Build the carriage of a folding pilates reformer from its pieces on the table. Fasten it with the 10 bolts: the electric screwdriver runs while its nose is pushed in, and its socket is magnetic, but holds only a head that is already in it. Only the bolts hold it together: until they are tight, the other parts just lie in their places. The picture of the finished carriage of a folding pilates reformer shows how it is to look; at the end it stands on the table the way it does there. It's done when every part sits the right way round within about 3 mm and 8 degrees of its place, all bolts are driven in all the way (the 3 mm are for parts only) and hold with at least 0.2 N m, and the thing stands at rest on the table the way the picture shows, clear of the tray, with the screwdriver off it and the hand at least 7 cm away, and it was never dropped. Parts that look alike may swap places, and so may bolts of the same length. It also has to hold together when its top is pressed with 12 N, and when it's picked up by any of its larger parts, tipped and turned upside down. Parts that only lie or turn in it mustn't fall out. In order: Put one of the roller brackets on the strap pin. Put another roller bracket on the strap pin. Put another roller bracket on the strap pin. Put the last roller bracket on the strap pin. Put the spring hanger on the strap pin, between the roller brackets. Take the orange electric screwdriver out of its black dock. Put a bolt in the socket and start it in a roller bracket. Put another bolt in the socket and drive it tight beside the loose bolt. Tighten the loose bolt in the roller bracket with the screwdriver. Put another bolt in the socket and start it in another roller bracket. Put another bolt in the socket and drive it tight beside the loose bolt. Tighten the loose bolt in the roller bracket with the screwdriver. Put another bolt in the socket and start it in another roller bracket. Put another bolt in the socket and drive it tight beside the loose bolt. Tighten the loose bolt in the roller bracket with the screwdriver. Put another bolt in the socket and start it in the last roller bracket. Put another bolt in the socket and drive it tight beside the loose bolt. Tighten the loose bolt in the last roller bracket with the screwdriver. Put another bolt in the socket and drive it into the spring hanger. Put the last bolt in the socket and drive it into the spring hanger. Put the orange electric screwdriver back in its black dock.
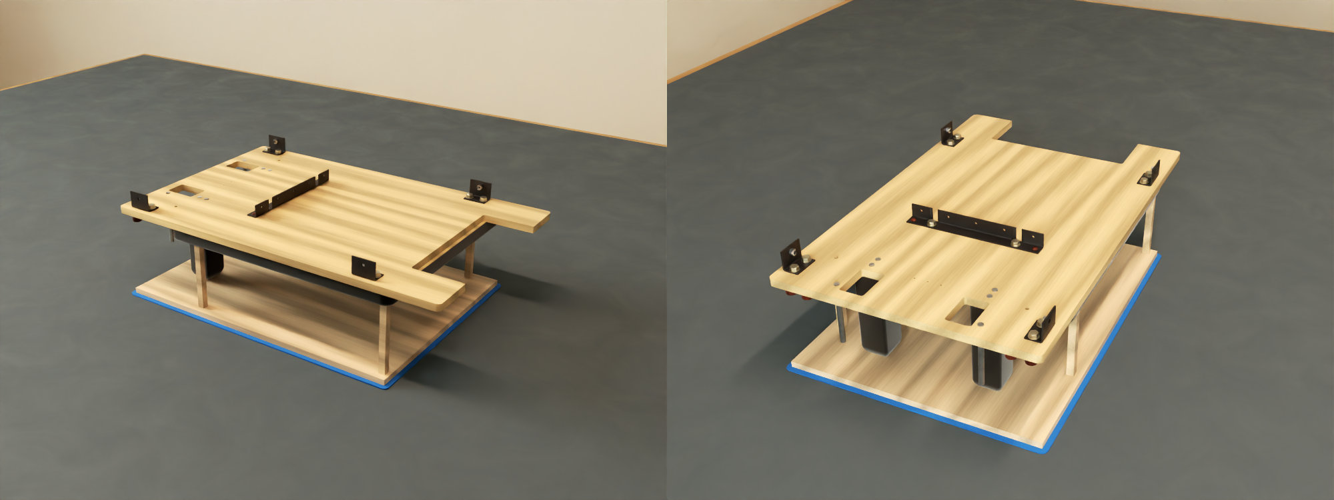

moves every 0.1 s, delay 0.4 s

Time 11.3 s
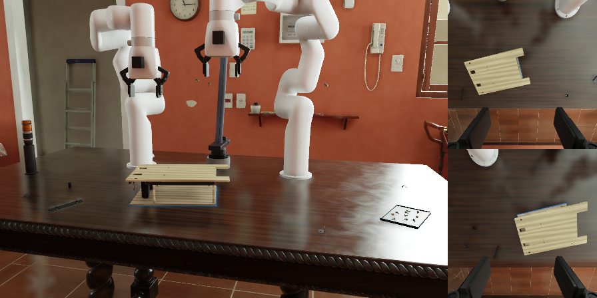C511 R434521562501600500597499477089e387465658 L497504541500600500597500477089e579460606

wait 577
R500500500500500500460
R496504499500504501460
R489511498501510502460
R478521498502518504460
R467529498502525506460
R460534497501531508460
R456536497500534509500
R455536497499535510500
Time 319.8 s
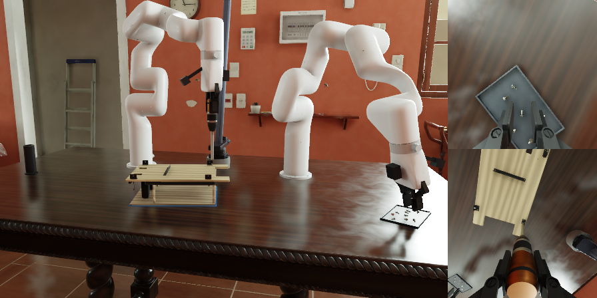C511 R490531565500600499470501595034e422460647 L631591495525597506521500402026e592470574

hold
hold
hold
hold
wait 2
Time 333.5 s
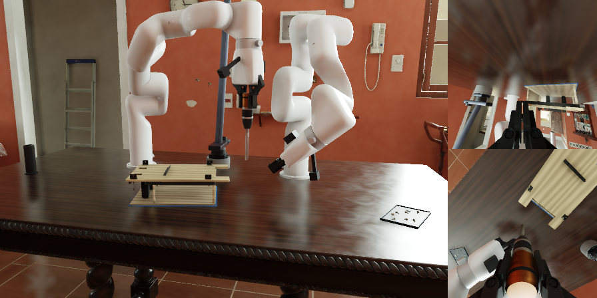C511 R517524534500600500440500580034e433481596 L535575540435560545448508415002e575462588

L496499501500500502500
hold
hold
hold
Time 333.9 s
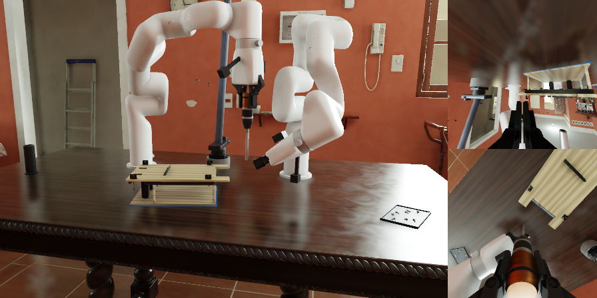C511 R517524534500600500440501580034e433481596 L527574544428551548445501416002e576462586

hold
hold
hold
hold
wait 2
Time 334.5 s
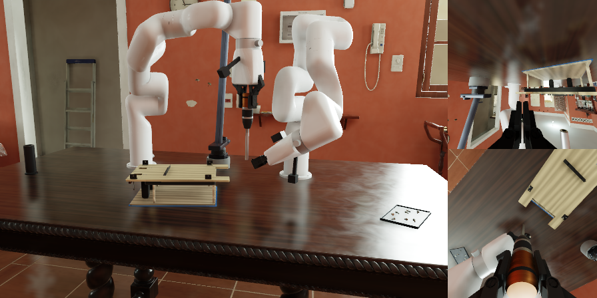C511 R517524534500600500440501580034e433481596 L526574545428550548445500416002e576462586

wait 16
R503498505500501500500
R507497513500504500500
R512494522500506500500
R514492527499507500500
R514493527500508500500
R512497525500507500500
R508502518500506500500
R503506509500503500500
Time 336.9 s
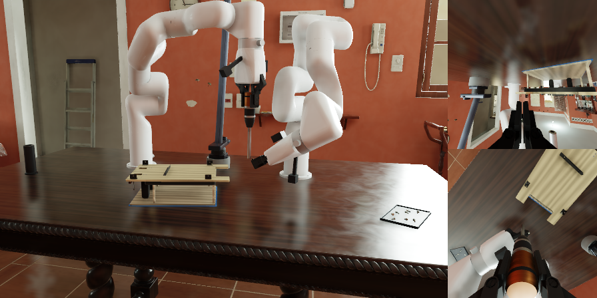C511 R521523540501600500445501584034e434479599 L526574545428550548445500416002e576462586

R499506501
hold
hold
R501499501
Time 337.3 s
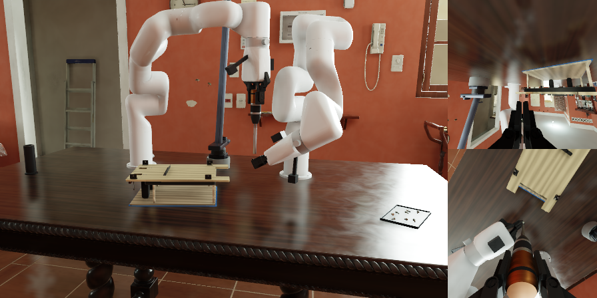C511 R525522549500600499453501588034e434477602 L526574544428550548445500416002e576462586

hold
hold
hold
hold
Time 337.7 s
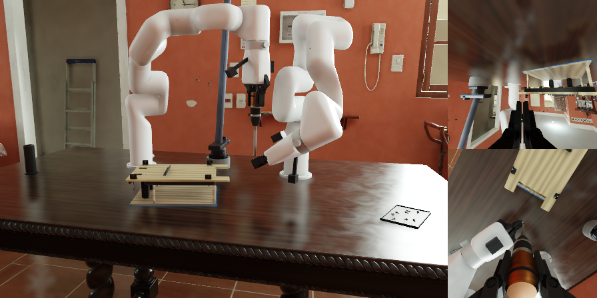C511 R525524549500600499453501588034e434477602 L526574545428550548445500416002e576462586

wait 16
R499500500
R497501498
R496502497
R496503496
R497503497
hold
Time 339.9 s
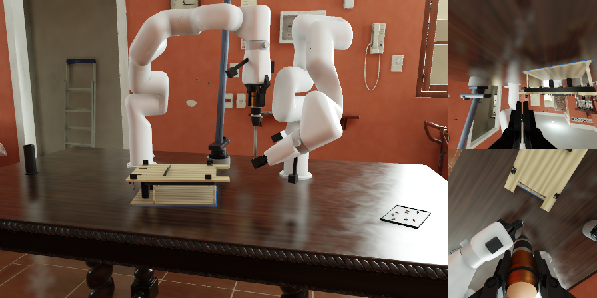C511 R525525549500600499453501588034e434476602 L526574545428550548445500416002e576462586

R499499499
hold
hold
hold
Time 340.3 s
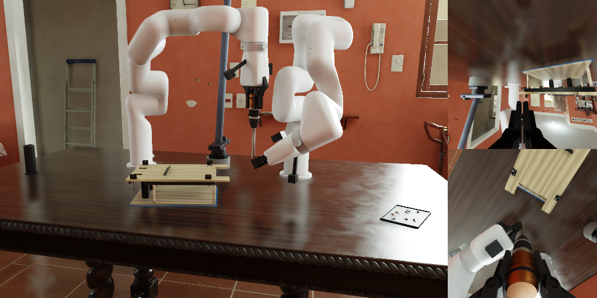C511 R523526548500600499453501588034e433476602 L526574545428550548445500416002e576462586

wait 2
R500500501
hold
R500500500
hold
R500500500
R500501500
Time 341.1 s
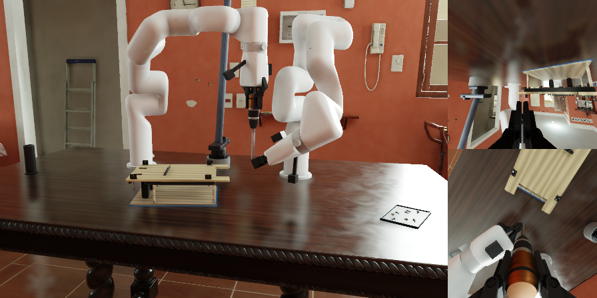C511 R523526548500600499453501588034e432476602 L526574545428550548445500416002e576462586

hold
R500500500
R500500500
hold
hold
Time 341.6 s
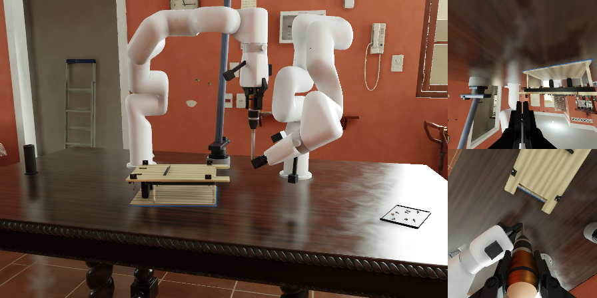C511 R523527548500600499453501588034e432476602 L526574544428550548445500416002e576462586

R500500500
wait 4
R500500500
hold
L500500500500500500514
hold
L500500500500500500508
hold
hold
hold
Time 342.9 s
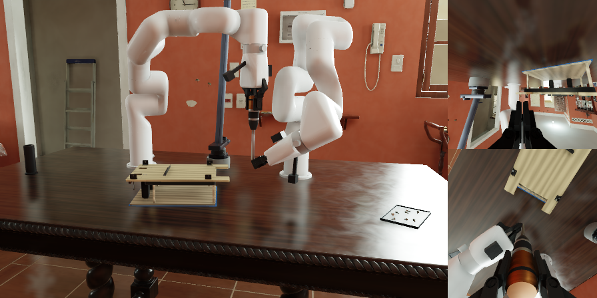C511 R523527548500600499453501588034e432476602 L526574545428550548445500416003e576462586

hold
hold
hold
hold
hold
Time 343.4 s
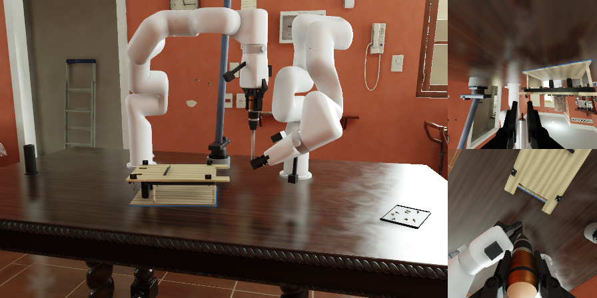C511 R523527548500600499453501588034e432476602 L526574544428550548445500416014e576462586

hold
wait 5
R499494500 L504497497
R497485501 L511493493500500500512
R490482504 L518492489499500499500
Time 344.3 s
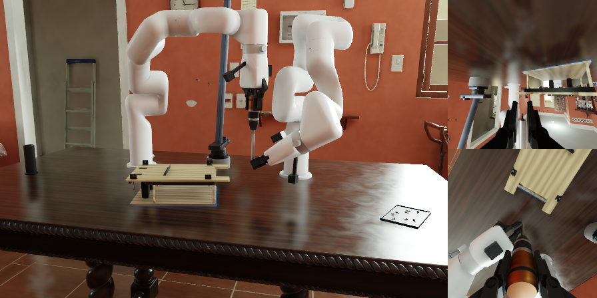C511 R523527548500600499453501588034e432476602 L526574545428550548445500416014e576462586

R481488509 L522494489498501498500
R468498513 L526497487495502496500
R457502518 L533501484491502494500
R452504521 L538505482488504491500
